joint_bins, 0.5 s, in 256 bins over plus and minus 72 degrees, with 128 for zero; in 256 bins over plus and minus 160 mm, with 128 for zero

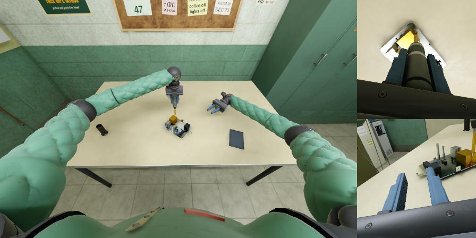R joints 53 40 -67 65 149 -102 75, 776 -246 121, -57 82 -5, 82 58 0, 31. L joints 68 26 -73 94 68 -97 64, 808 17 186, 3 0 -100, 0 -100 0, 29. Torso joints 735. Base. Head -1 47. Camera 146 -4 733, 67 -1 -74, -1 -100 0

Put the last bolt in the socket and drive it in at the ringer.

128 128 128 128 128 128 128 71 127 128 128 127 127 129 128 1 128 128 128 128 128 128
